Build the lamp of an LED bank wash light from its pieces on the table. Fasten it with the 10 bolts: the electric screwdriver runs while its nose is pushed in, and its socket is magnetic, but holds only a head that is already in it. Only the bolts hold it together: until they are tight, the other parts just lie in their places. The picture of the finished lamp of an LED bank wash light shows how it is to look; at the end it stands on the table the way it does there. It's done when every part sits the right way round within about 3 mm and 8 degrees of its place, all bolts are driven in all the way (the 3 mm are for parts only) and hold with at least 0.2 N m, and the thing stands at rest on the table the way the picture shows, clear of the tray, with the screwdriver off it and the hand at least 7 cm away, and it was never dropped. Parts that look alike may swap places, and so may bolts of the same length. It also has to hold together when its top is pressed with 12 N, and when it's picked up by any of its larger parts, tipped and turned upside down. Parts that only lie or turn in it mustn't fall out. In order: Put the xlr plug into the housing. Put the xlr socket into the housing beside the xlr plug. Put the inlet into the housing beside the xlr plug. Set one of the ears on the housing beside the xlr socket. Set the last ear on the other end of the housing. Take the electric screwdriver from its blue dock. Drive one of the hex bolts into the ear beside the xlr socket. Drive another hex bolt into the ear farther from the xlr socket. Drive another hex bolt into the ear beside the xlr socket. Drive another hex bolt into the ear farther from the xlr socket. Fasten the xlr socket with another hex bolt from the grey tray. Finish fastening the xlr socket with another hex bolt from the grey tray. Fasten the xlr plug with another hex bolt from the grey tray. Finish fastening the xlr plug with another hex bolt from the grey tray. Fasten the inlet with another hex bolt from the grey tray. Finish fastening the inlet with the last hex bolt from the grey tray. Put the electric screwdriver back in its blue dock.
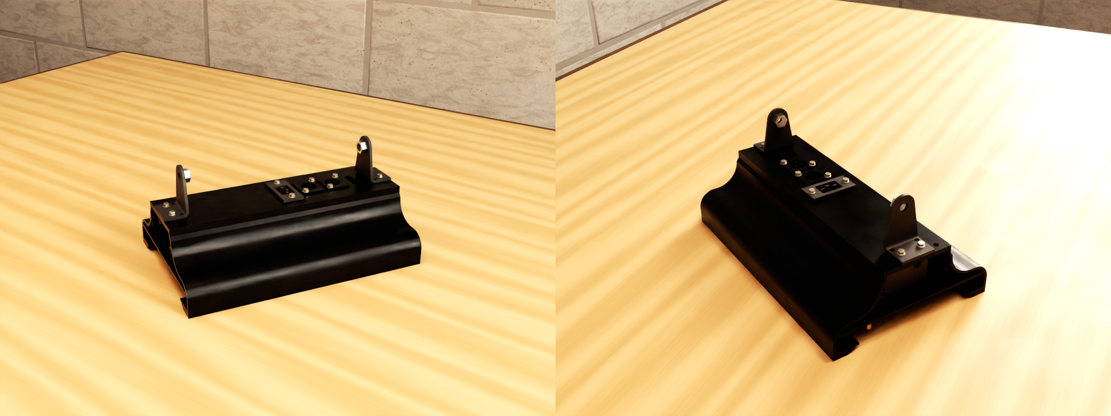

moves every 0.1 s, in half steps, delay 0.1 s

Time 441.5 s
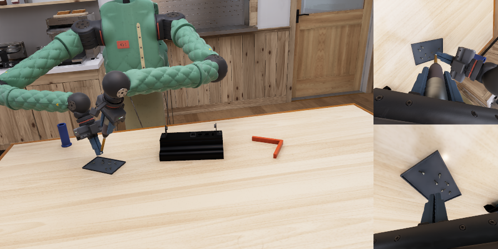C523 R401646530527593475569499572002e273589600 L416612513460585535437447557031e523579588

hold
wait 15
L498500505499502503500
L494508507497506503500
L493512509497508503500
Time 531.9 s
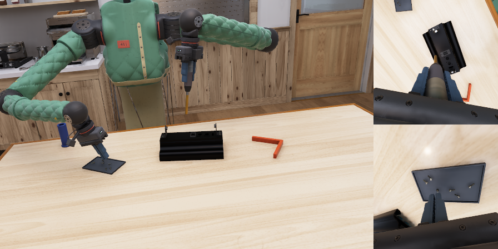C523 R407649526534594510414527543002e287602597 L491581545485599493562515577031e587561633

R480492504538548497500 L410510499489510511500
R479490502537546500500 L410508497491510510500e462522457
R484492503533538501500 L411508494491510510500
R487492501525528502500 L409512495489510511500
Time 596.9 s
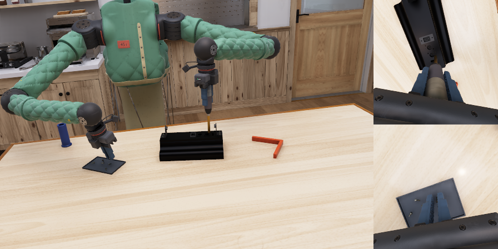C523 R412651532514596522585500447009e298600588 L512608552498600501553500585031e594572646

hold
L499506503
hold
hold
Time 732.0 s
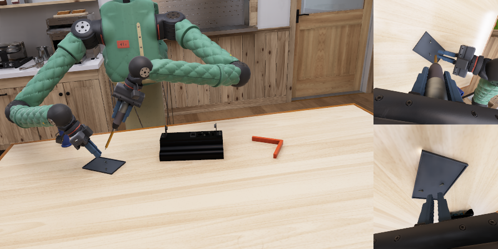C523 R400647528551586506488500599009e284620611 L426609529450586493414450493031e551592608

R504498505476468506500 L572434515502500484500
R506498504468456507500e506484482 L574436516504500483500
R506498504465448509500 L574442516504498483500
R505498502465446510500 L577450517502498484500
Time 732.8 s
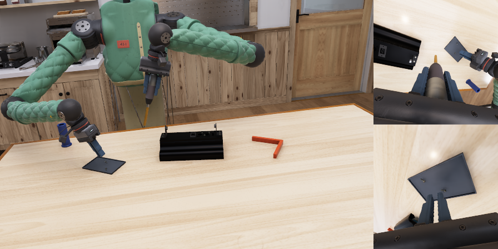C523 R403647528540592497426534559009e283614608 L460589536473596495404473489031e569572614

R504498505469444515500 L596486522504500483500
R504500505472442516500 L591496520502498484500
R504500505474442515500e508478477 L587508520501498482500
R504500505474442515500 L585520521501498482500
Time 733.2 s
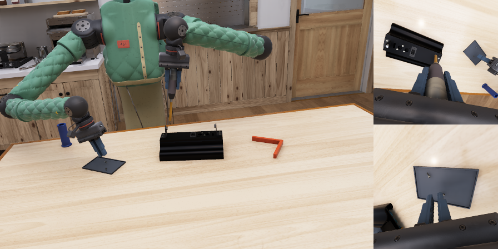C523 R404647528532594491406533513009e283610605 L481587540486599497402486488031e579567623

R504498505475442517500 L581530518502498484500
R506498504475442519500 L575536518503498486500
R506498504478442520500 L551536513502500488500
R504500505480442519500 L529536507
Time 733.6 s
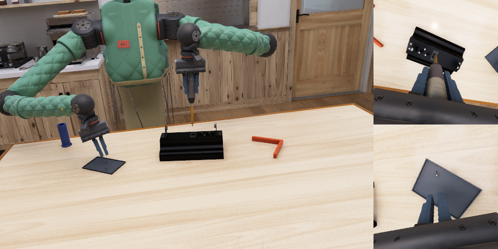C523 R406647529524596486408518466009e283605601 L499595544498600498401497486031e586566633

R501504502483450516500 L510526504501500497500
R501510502487462514500e511486485 L501514502
R501510502491478510500 L496502502
R499508503497492503500
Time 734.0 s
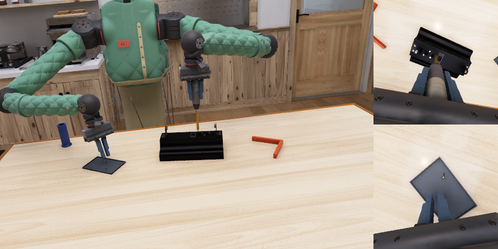C523 R407649529518597481424501435009e284601598 L501601544500600499401499486031e588568635

hold
hold
R498498501500500500500
hold
hold
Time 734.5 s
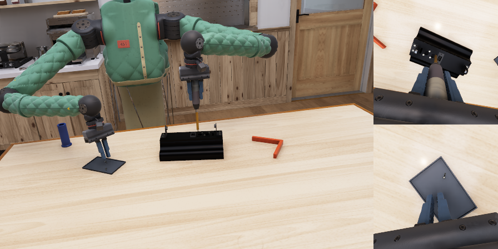C523 R407651529517597481425500434009e284601598 L501601544499600499401499486031e588568636

R499496503
hold
hold
hold
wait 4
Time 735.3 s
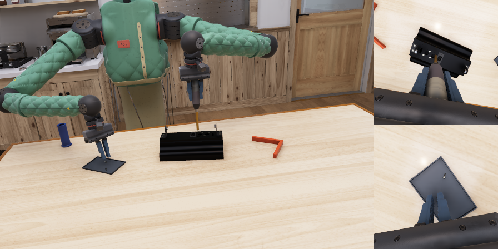C523 R407650529517597481425500434009e284601598 L501601544499600499401499486031e588568635

hold
hold
hold
hold
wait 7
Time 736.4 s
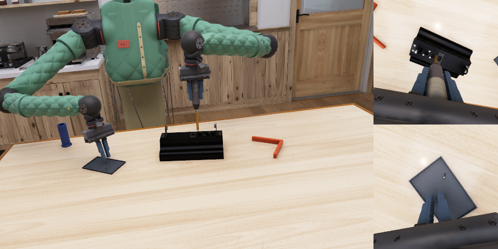C523 R407650529517597481425500434009e284601598 L501601544499600499401499486031e588568635

hold
hold
hold
hold
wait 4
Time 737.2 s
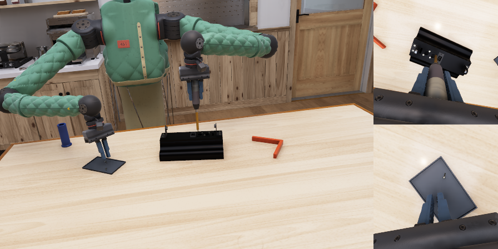C523 R407650529517597481425500434009e284601598 L501601544499600499401499486031e588568635

hold
hold
hold
hold
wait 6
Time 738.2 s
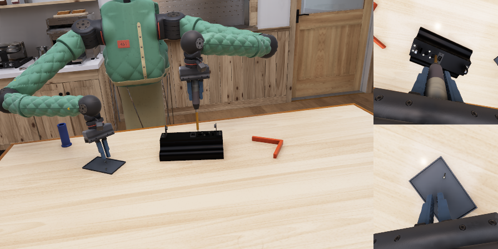C523 R407650529517597481425500434009e284601598 L501601544499600499401499486031e588568635

hold
hold
hold
hold
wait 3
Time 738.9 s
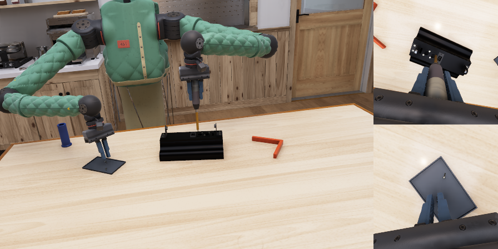C523 R407650529517597481425500434009e284601598 L501601544499600499401499486031e588568635

hold
hold
hold
hold
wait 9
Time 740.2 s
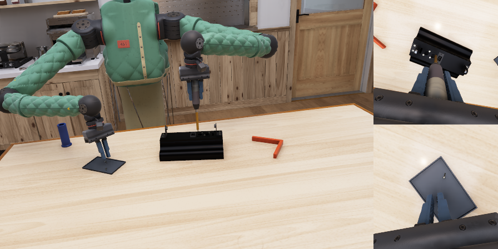C523 R407650529517597481425500434009e284601598 L501601544499600499401499486031e588568635

hold
hold
hold
hold
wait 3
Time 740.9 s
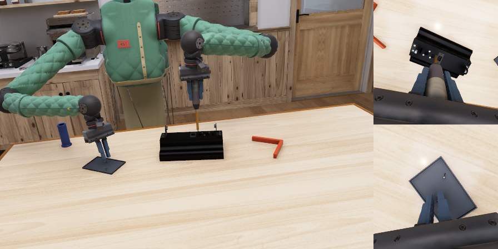C523 R407650529517597481425500434009e284601598 L501601544499600499401499486031e588568635

hold
hold
hold
hold
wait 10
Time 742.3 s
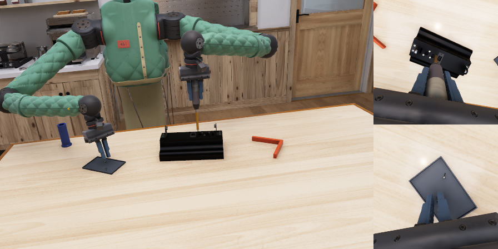C523 R407650529517597481425500434009e284601598 L501601544499600499401499486031e588568635

hold
hold
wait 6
L499498503
L496506502
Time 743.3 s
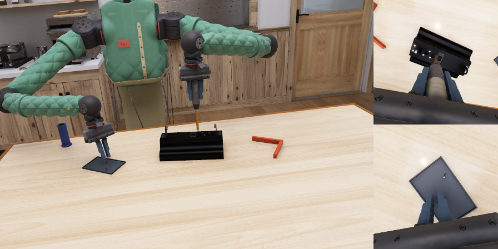C523 R407650529517597481425500434009e284601598 L501601544499600499401499486031e588568635

L496512502
L498510501
L498508501
L498504501
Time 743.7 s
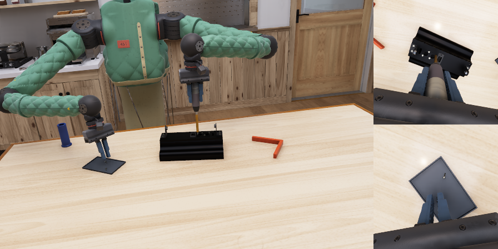C523 R407650529517597481425500434009e284601598 L501604544499600499401499486031e588569636

L498502501
L499498503
hold
hold
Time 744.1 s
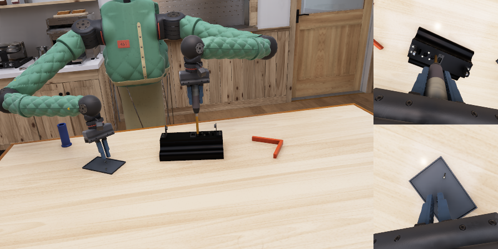C523 R407650529517597481425500434009e284601598 L501605544499600499401499486031e588569636

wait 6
L496496502499500498500
L496498500
L496498502
L500500504
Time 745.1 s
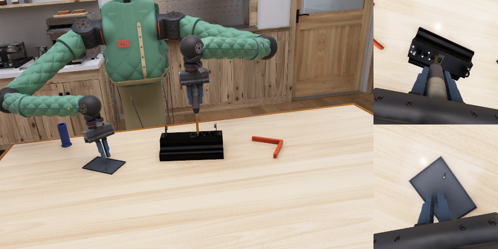C523 R407650529517597481425500434009e284601598 L501605544500600498401500486031e587569635

L498498505
L496498506
L494498502
L496498500
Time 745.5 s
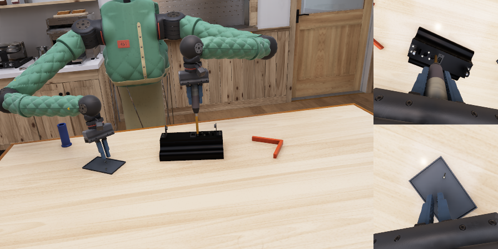C523 R407650529517597481425500434009e284601598 L501605544500600498401500486031e588569636

L499496498
hold
L501496502
hold
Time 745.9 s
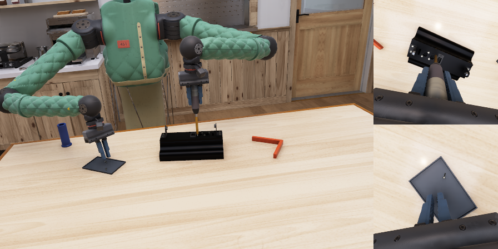C523 R407651529517597481425500434009e284601598 L500606544500600499401500486031e587570635

hold
hold
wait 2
L499494503e488530492
hold
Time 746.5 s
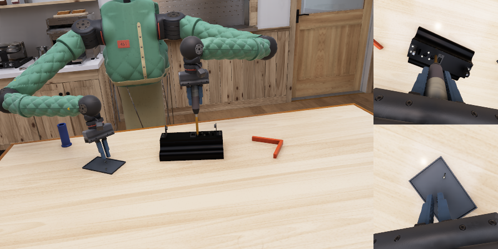C523 R407650529517597481425500434009e284601598 L501606544500600499401500486031e587570635

hold
hold
hold
L499500503
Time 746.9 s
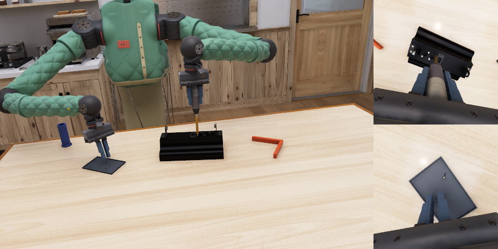C523 R407650529517597481425500434009e284601597 L501606544500600499401500486031e587573635

L499508503
L498514501
L500516500
hold
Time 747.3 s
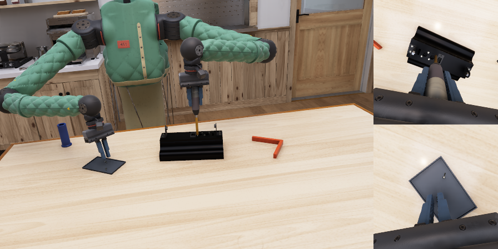C523 R407650529517597481425500434009e284601597 L500607544500600499401500486031e587574636

L499508503
L498506501499500498500
hold
L501506502
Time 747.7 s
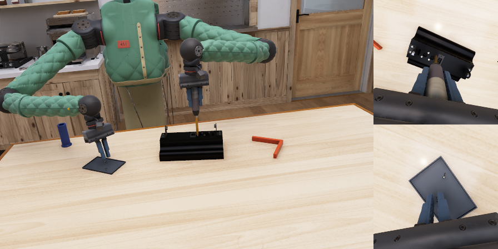C523 R407651529517597481425500434009e284601597 L500608544501600498401500487031e586574635

hold
hold
Le491518495
hold
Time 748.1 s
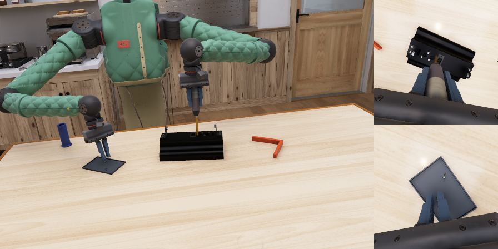C523 R407650529517597481425500434009e284601597 L500608544500600498401500486031e587574636

hold
L501506502
hold
hold
